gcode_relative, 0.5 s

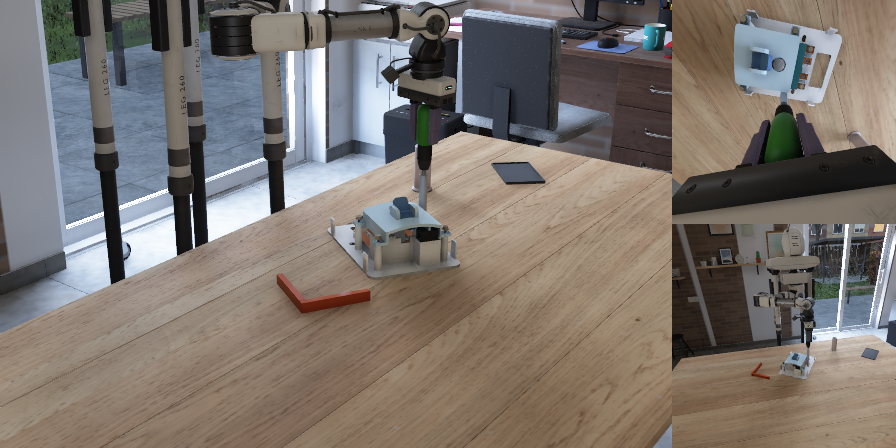R 677 -24 228, 0 1 -100, -99 17 0, 35. Base. Camera 1661 -1575 779, -57 73 -37, 79 61 0

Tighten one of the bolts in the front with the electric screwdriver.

G91 G1 X0.3 Y0.2 Z-3.4 A0.0 B0.0 C0.0 S24.5
